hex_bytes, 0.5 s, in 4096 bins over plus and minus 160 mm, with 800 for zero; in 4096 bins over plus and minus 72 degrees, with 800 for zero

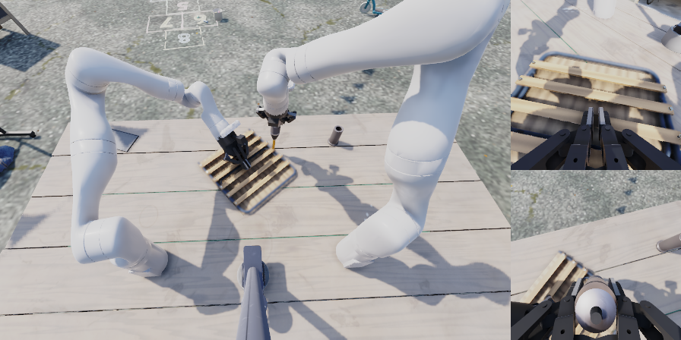R 77 610 590, 10 90 42, 97 -1 -22, 38. L -42 760 498, 55 67 -50, -62 -8 -78, 7. Camera 811, 0 85 52, 100 0 0

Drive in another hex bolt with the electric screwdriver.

7FD7FF805800800800ACC7F77FF809800800800E6D
